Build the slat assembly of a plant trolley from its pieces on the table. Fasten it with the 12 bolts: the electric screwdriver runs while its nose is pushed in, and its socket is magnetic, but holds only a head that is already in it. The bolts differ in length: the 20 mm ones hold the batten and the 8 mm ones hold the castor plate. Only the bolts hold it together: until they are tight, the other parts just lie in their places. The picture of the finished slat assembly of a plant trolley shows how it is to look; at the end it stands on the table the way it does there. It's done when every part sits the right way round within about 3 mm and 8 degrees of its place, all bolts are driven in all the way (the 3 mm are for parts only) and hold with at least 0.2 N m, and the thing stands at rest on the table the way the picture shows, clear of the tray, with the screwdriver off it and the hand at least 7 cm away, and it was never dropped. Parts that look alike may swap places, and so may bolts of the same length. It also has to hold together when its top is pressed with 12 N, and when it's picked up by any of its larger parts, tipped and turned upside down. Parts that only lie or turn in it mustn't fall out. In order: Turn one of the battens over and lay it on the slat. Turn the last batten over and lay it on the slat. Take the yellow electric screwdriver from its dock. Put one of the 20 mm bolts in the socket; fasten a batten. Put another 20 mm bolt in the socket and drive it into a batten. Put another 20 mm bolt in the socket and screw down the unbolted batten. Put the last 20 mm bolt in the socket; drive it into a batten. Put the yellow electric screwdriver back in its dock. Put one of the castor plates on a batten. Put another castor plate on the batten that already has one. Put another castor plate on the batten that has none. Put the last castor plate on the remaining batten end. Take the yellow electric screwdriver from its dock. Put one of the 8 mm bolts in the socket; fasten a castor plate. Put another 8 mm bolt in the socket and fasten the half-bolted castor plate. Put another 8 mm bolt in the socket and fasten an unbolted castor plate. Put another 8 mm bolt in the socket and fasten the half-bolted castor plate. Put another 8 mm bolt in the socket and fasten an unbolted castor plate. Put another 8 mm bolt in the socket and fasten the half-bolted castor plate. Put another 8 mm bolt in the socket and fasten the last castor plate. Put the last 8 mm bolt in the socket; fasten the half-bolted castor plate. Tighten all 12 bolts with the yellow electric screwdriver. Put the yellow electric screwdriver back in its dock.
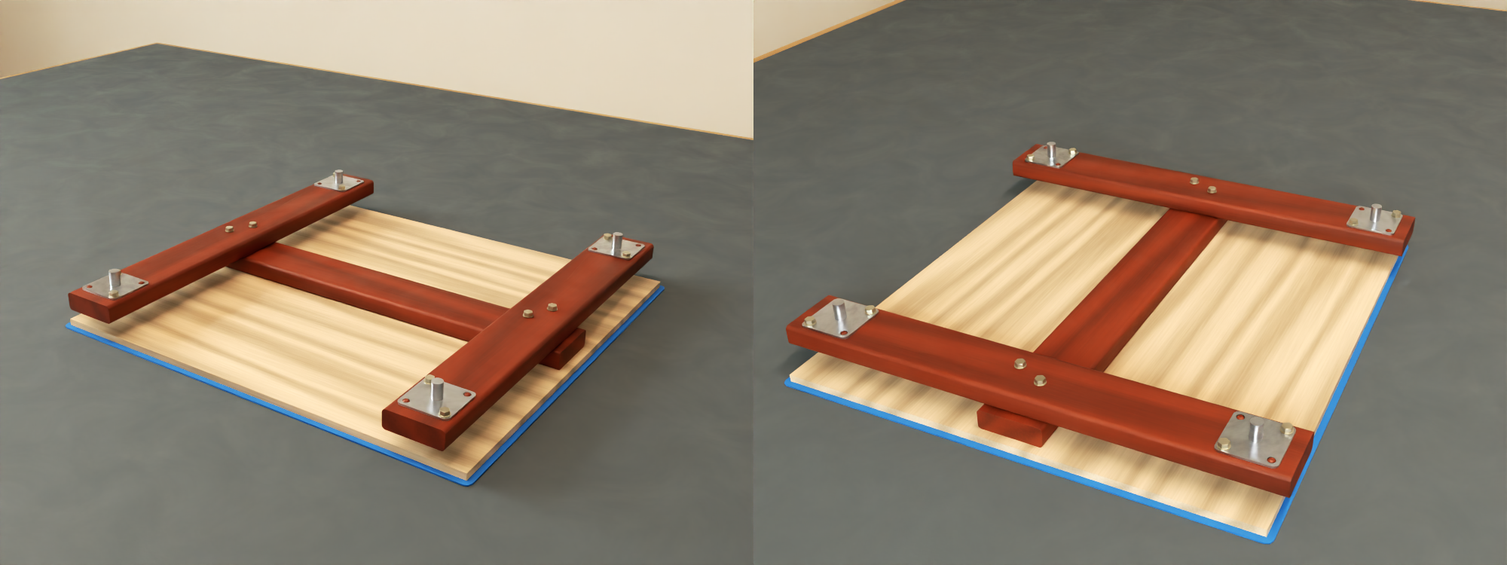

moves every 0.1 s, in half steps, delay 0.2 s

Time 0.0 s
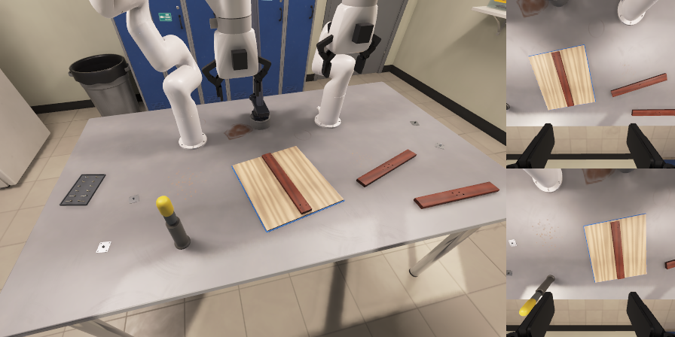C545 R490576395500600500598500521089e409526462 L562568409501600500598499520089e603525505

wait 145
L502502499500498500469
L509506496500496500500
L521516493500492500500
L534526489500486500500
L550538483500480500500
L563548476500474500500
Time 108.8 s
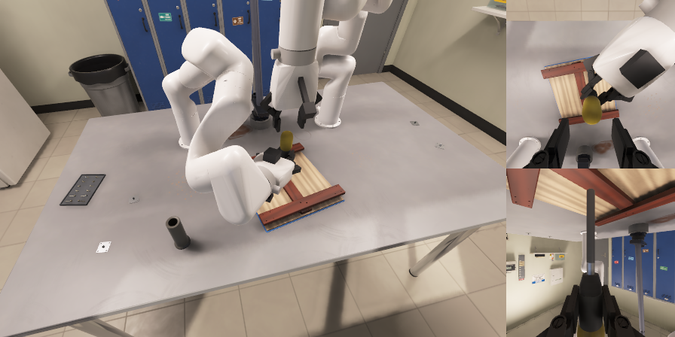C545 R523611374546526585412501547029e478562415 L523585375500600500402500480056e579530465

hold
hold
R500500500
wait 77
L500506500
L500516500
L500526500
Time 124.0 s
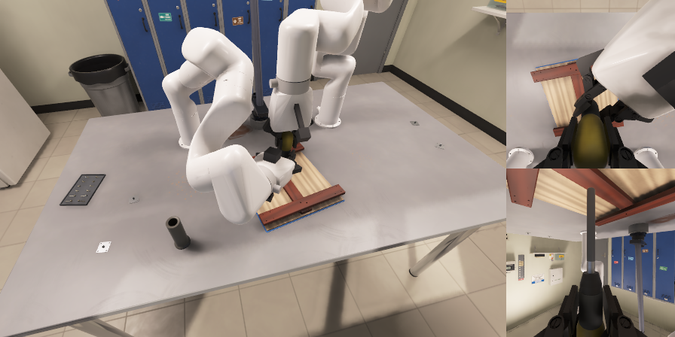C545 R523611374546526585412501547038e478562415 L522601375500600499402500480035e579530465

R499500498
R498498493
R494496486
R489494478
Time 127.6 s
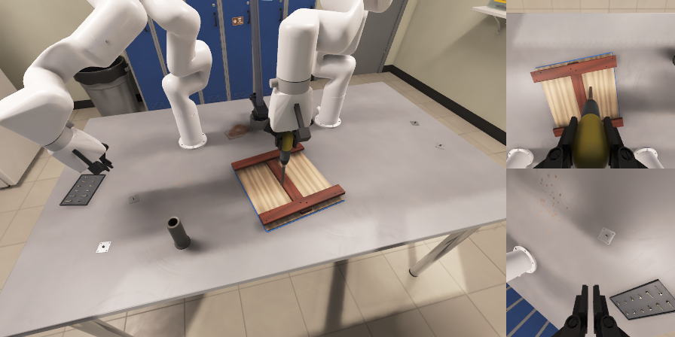C545 R377629385517594531435534432007e445532427 L522601375500600499402499480035e579530465

R401532514478474506500
R399530512478472506500e451506482
R401530514479474509500
R409532512481474509500
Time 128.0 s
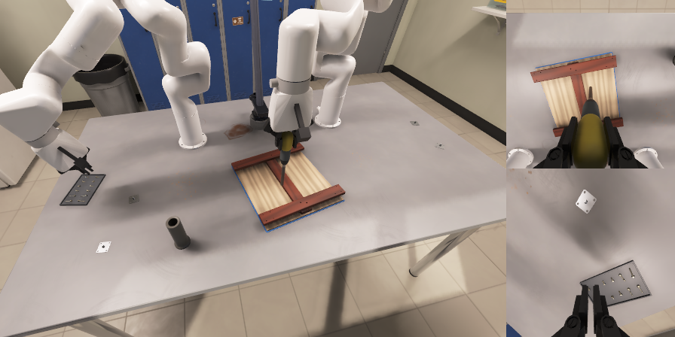C545 R356637389510598518450521416007e434532425 L522601375500600499402499480035e579530465

R417532516483478510500
R433530511485482508500
R451530505488488505500
R468526502493492504500
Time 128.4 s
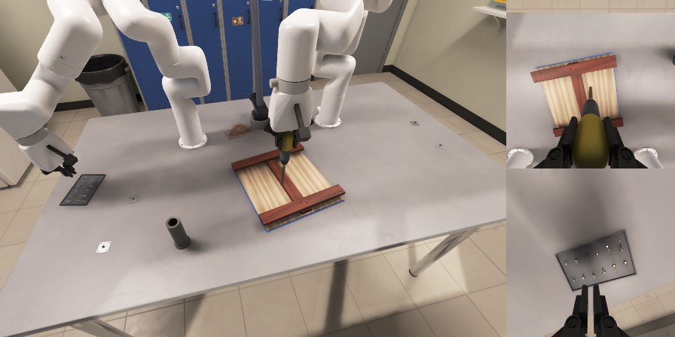C545 R336643393503600506466507406007e423534421 L522601375500600499402499480035e579530465

R485524502
R495514496
R501508498498500501500
R501504498
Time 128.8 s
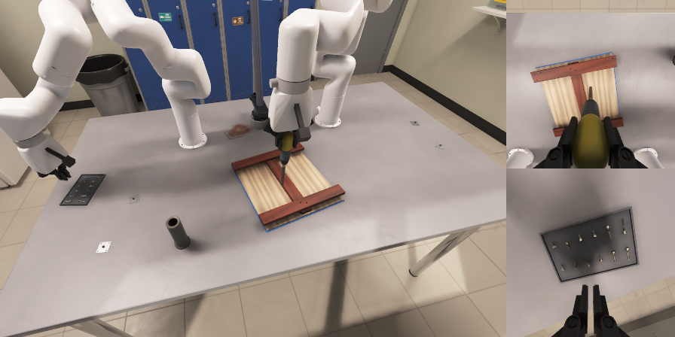C545 R328649394500600501472501404007e417537418 L522601375500600499402499480035e579530465

hold
hold
hold
hold
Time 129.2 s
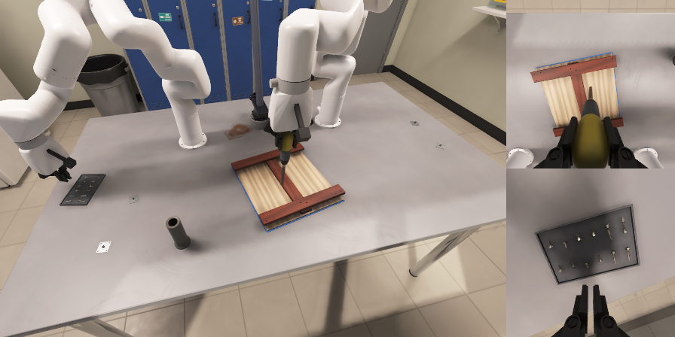C545 R328650394500600500472500404007e417537418 L522601375500600499402500480035e579530465

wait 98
R502500499500498500500e505502495
R504498493501494502500
R509496484501486504500
R512494472500478508500
R518496465499472510500
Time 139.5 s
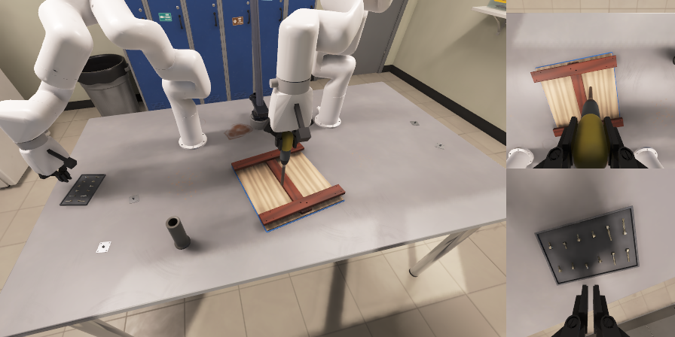C545 R329650393499600501474500403007e418538417 L522601375500600499402500480035e579530465

R522496458501468513500
R518498465503470513500
R517506467502474509500e506494508
R511510476500482506500
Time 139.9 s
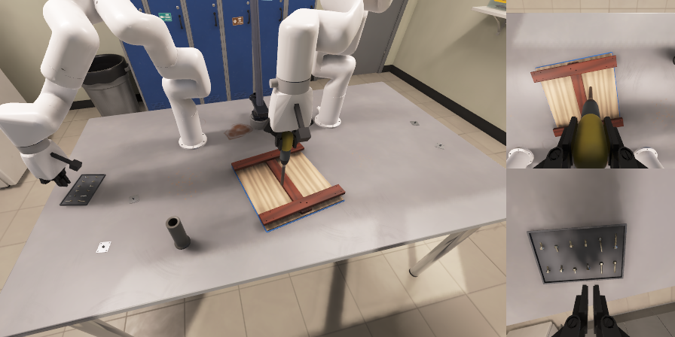C545 R332649386492600500494499400007e421536419 L522601375500600499402500480035e579530465

R506512487501488504500
R502512494
R499510498e491500502
hold
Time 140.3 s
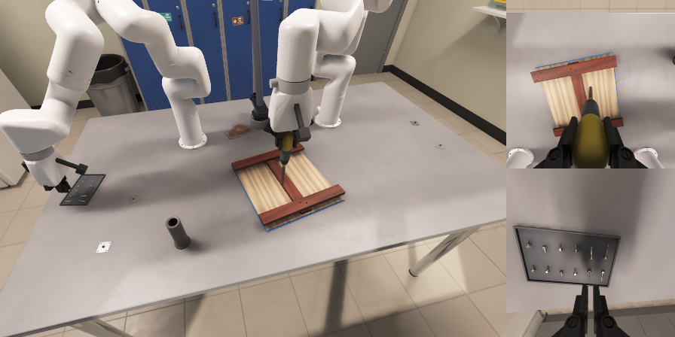C545 R335651381486599499510500400007e422535419 L522601375500600499402500480035e579530465

hold
hold
hold
hold
hold
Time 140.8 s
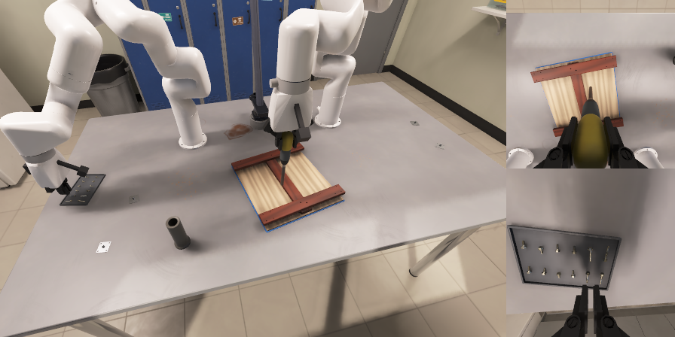C545 R335652381486599499510500400007e421535419 L522601375500600499402500480035e579530465

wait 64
R506504502
R514508502
R525514501
R531518500
R532520503
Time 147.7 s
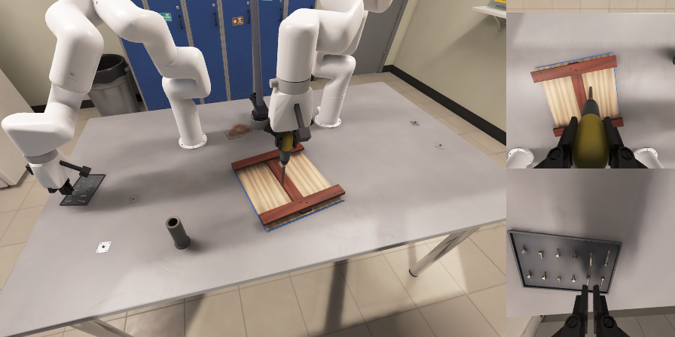C545 R337653381486599499510500400007e421535420 L522601375500600499402500480035e579530465

R528516504
R520514503
R508512502
R504510501
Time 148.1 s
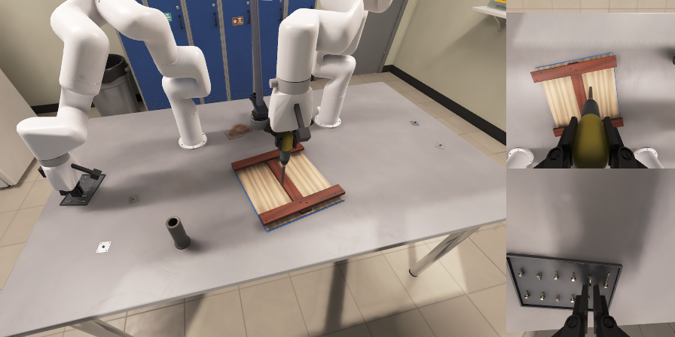C545 R343657381486599499510500400007e423534421 L522601375500600499402500480035e579530465

R501508502
R498506501
R500506500
hold
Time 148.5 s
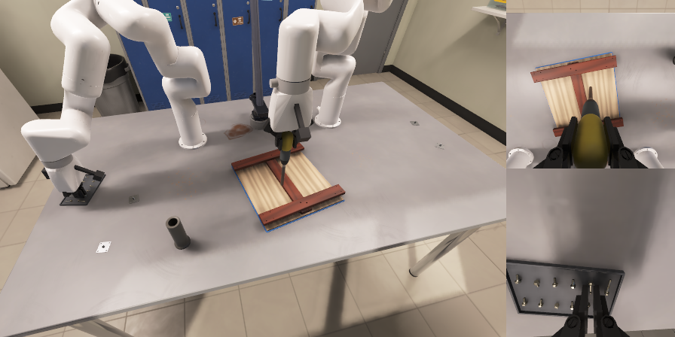C545 R344659382486599499510500400007e423535420 L522601375500600499402500480035e579530465

hold
R502502501500500500495
hold
hold
hold
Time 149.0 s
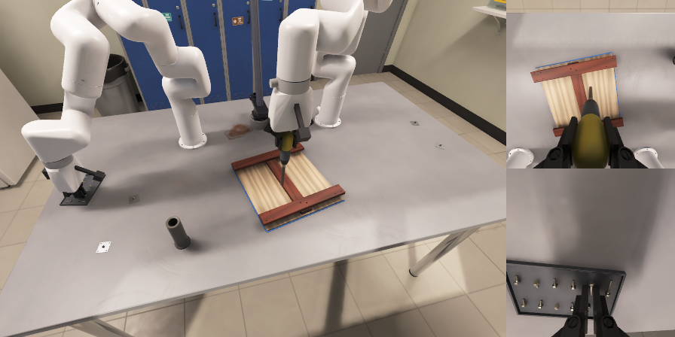C545 R344659382486599499510501400007e423535420 L522601375500600499402500480035e579530465

R500502500
hold
hold
hold
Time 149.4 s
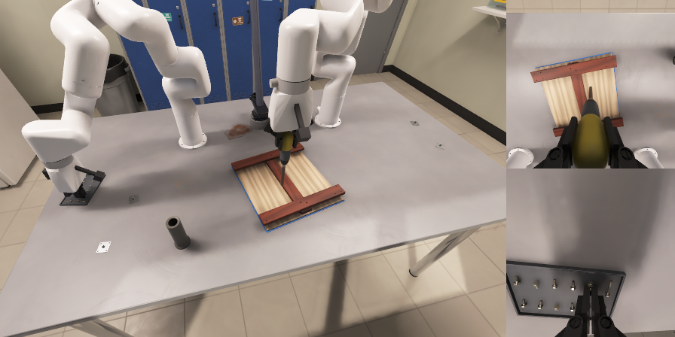C545 R344659382486599499510500400002e423535420 L522601375500600499402500480035e579530465

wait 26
L496496501498498501500
R500498500 L488492505497496503500
R501492498 L474482512493494509500
R499482498 L458472517490490514500
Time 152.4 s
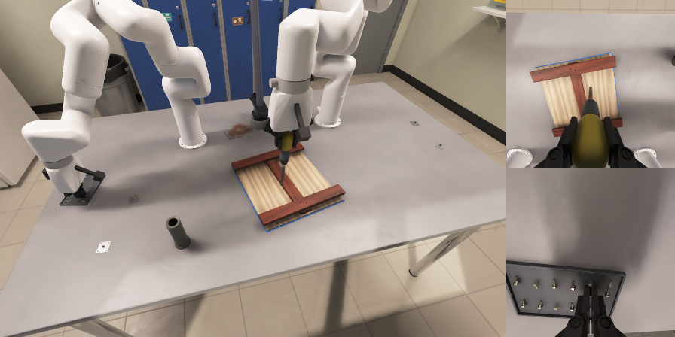C545 R344659382486599499510501400002e423535420 L522600375499600498402499479035e579530466

R502470499 L440460523486486521500
R512462501502498499500 L424454529484482529500
R532462498506496493500 L419454530483480531500
R547464494507494489500 L424462527486480529500
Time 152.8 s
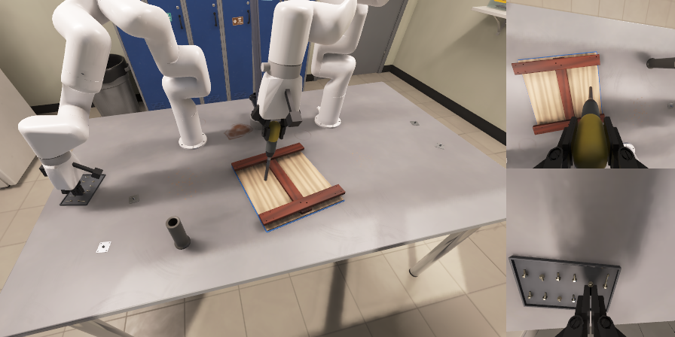C545 R344655382486599499510501400002e424533422 L511594380487599489406484471035e580527471

R569470492510492486500 L434472521489484526500
R586482488514490481500 L448484515491488518500
R602488484516488480500 L465498507494492513500
R606488485515488477500 L479508502
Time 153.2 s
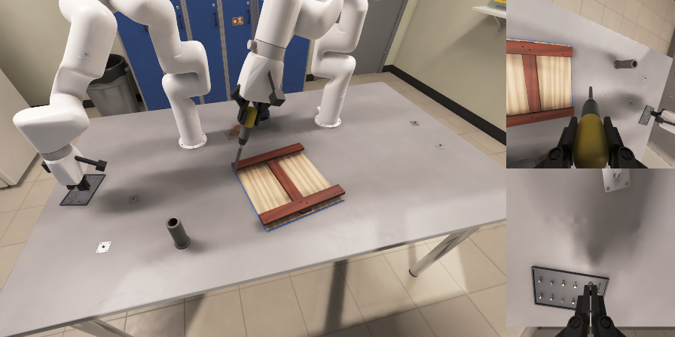C545 R356648380494600504515505401002e427529431 L496587385470593477415463462035e582525480

R607488488515488477500 L493510496
R607488488515486475500 L497508497499500502500
R608488486513486475500
R608486486511488474500
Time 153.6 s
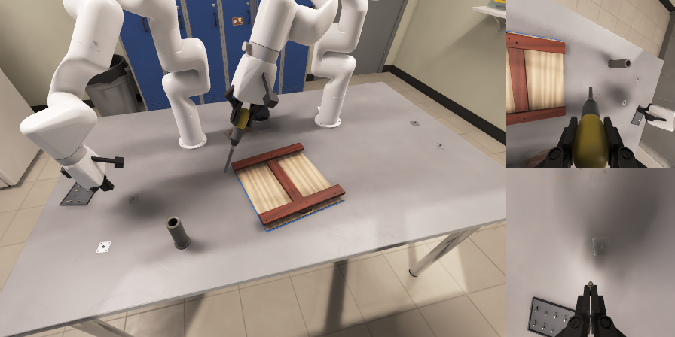C545 R379645377509598515526512404002e428526437 L492588385467591475418459461035e581525480

R609486487511488474500
R612486483511488474500
R614486484512488472500
R609488487510488472500
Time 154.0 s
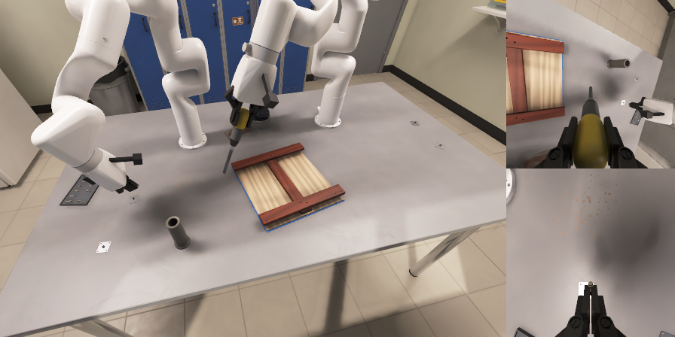C545 R402642375525594525537515408002e429526438 L491589385466591475418458461035e581525480

R611488487510488472500e526510474
R608488486509490474500
R611488483507490473500
R611490483508490471500
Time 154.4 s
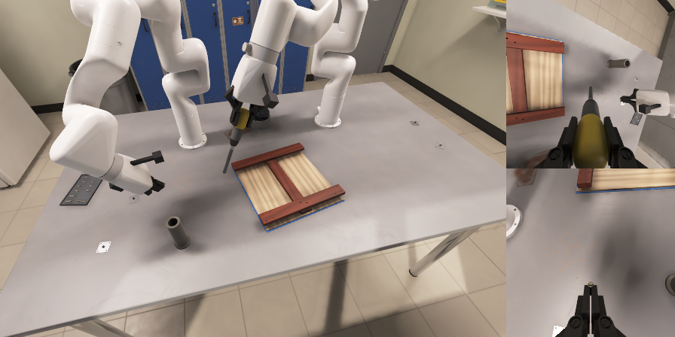C545 R425639372539585534548513413002e433528433 L491588385466591475418458461035e581525480

R609492482508490471500
R606490485508492471500
R598488490505494474500
R589488493504494478500
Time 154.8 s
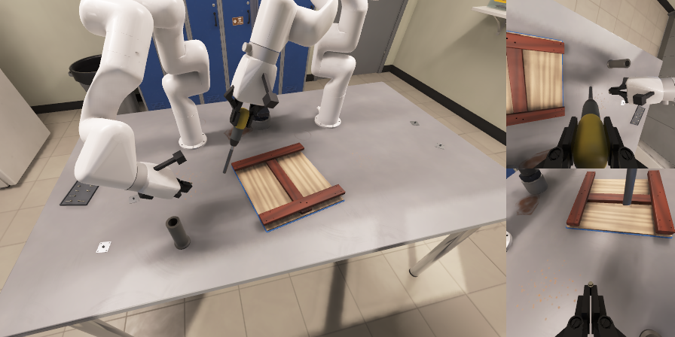C545 R448637368552574543557508418002e438531427 L491588385466591475418458461035e581525480

R577490498503496482500e517508490
R559492506502498486500
R541494509
R524496511501500496500
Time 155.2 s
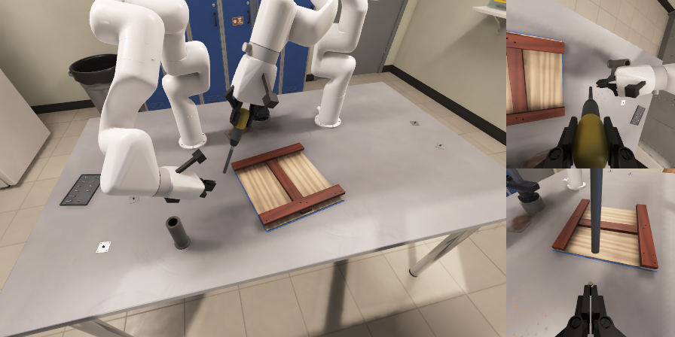C545 R466635367560564547561502421002e442533423 L491588385466591475418458461035e581525480

R514498508
R505500504
R503500503
hold
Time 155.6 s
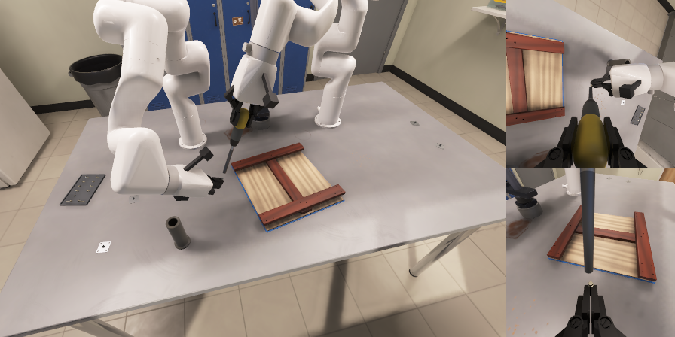C545 R471634369562563548561500421002e442533425 L491588385466591475418458461035e581525480

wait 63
L500500500
L499502498
L499506496
L497510495
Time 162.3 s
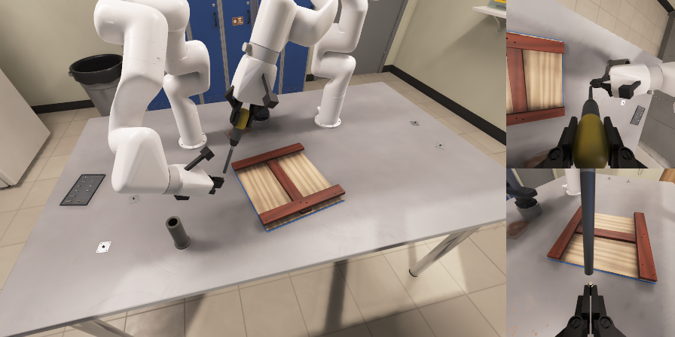C545 R471634370562563548561500421002e442533425 L491589385466591475418458461035e581525480

L496514493
L495516495
L495512496
L496504499
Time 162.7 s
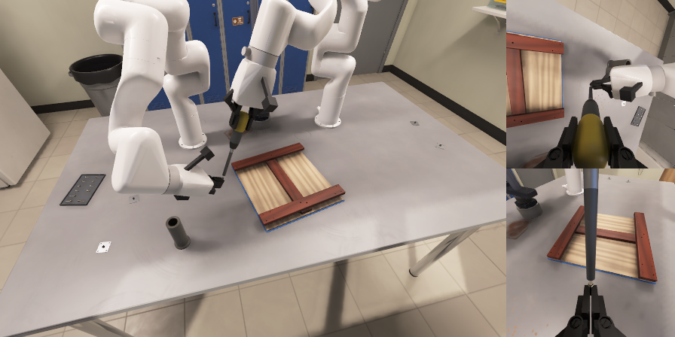C545 R471634370562563548561500421002e442533425 L491591384466591475418458461035e581525478

L498504499
hold
hold
hold
hold
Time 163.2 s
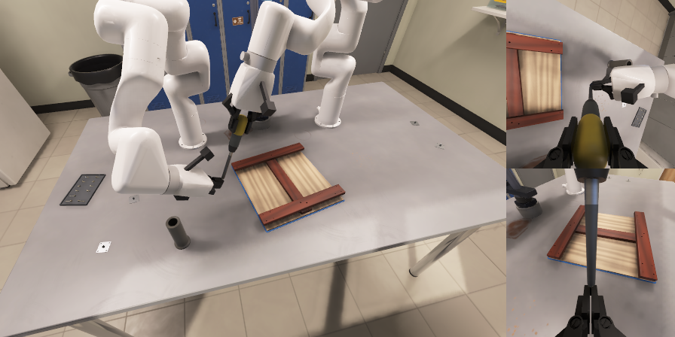C545 R471634369562563548561501421002e442533425 L490593383466591475418458461035e580526477

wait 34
L498500499
hold
hold
L499498498499496502500
L501498498503486505500
L501498498508472508500
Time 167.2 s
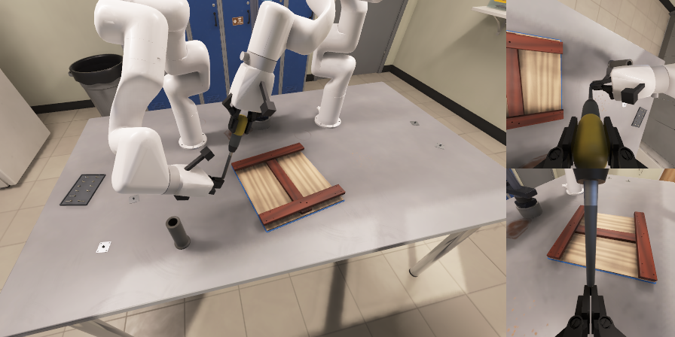C545 R471634369562563548561500421002e442533425 L490593383466591475418458461035e580526477

L501500498515454512500
L501496498520442516500
L501498498522438517500
L501498498524436517500
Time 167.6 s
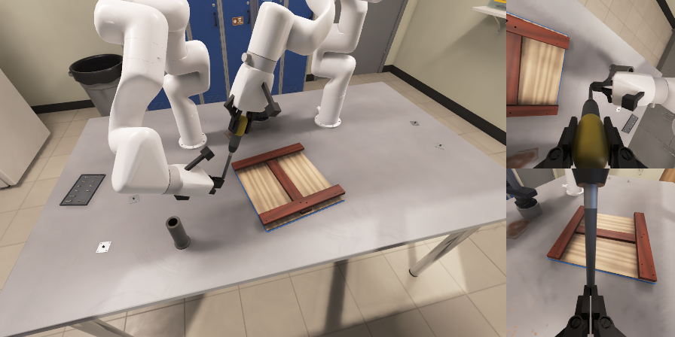C545 R471634369562563548561500421002e442533425 L490593383466591474431458442035e580526477

L501498498524434517500
L501498498522434517500
L501498498522436517500
L501500498520442516500
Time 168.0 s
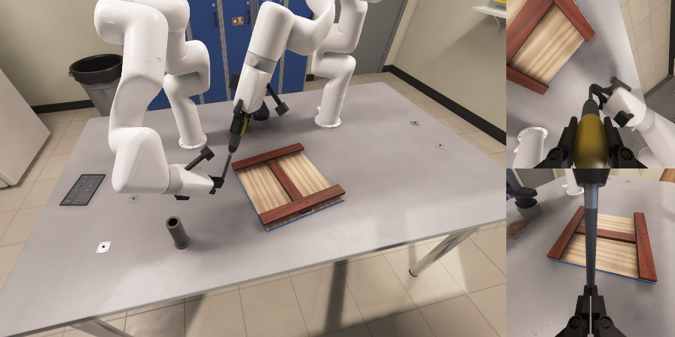C545 R471634370562563548561500421002e442533425 L490593383466591475472465410035e580526477

L501500498515454512500
L500498500509472507500
L500498500502490501500
L501500498498502499500
